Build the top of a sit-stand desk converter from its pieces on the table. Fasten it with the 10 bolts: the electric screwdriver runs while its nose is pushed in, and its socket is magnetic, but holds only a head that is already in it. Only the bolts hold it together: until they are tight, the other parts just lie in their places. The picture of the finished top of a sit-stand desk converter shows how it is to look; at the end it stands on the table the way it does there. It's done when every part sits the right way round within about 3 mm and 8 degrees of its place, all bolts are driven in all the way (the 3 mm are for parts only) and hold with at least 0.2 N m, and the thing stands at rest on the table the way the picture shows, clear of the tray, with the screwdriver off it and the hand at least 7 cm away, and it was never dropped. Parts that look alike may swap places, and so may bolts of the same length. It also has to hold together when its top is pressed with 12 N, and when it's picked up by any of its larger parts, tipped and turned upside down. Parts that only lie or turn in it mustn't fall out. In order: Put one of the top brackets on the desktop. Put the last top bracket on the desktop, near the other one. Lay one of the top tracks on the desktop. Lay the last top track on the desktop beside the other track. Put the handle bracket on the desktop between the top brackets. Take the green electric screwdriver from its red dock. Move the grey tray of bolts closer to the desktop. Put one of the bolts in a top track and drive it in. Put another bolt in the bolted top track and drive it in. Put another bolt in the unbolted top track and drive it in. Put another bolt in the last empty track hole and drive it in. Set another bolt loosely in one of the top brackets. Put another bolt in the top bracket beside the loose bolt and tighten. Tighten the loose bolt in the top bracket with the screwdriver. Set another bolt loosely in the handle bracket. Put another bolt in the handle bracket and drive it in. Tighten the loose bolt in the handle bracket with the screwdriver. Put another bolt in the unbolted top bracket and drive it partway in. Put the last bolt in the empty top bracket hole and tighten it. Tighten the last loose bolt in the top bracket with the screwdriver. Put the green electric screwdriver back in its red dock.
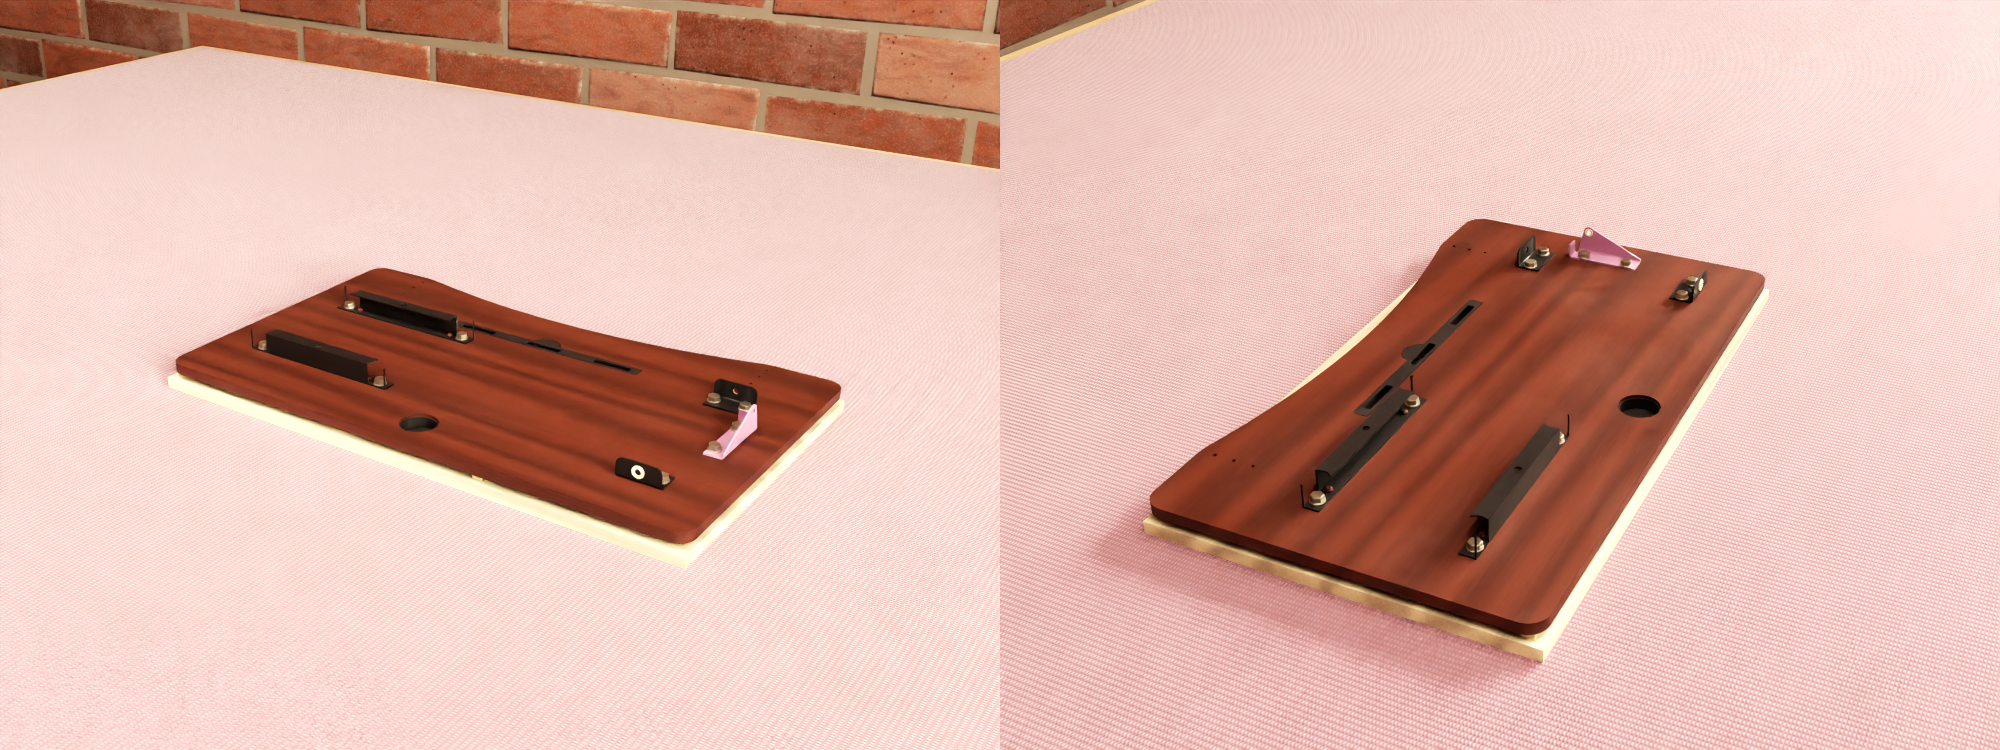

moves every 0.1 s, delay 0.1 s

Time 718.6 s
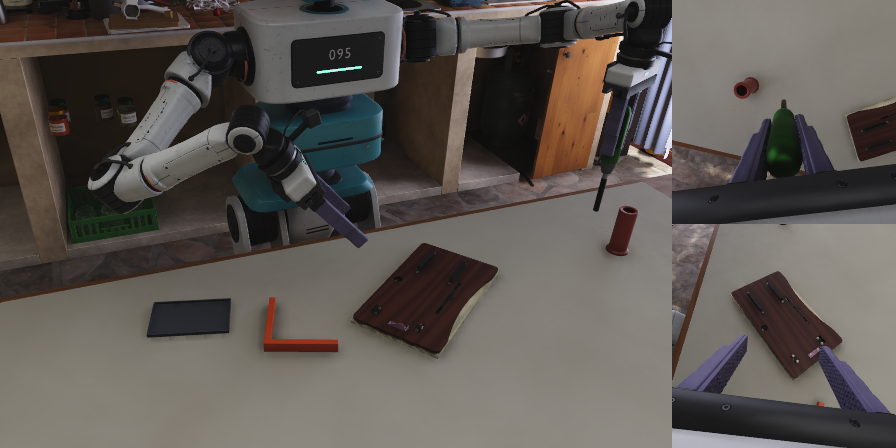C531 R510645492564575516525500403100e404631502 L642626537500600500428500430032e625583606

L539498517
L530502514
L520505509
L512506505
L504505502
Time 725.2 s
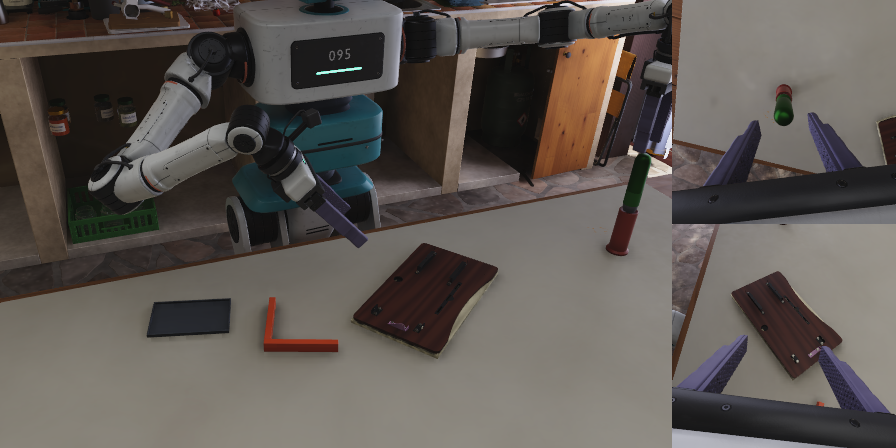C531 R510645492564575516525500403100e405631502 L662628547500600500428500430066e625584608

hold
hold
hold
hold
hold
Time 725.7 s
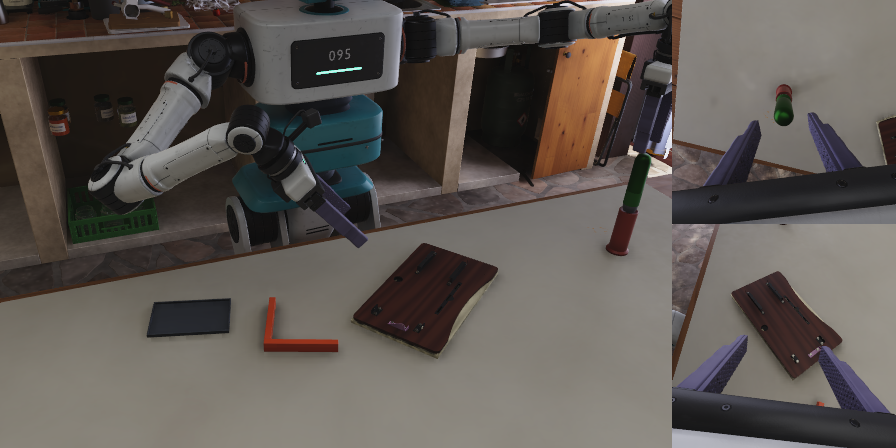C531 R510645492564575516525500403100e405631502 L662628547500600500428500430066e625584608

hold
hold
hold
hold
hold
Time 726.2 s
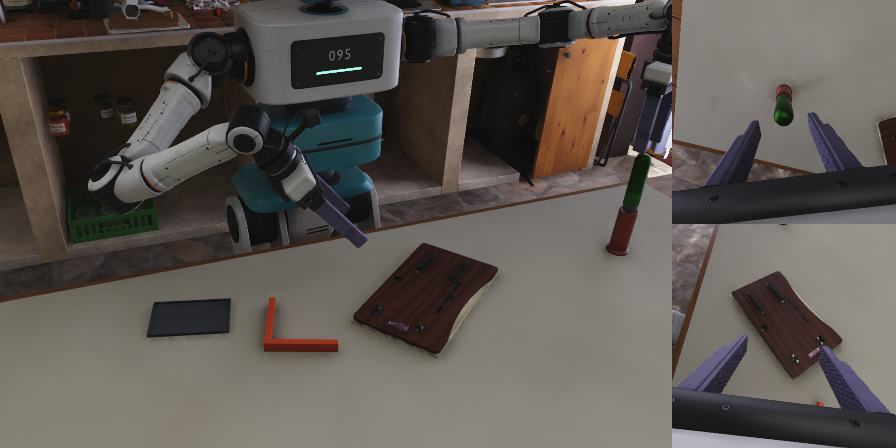C531 R510645492564575516525500403100e405631502 L662628547500600500428500430066e625584608

done
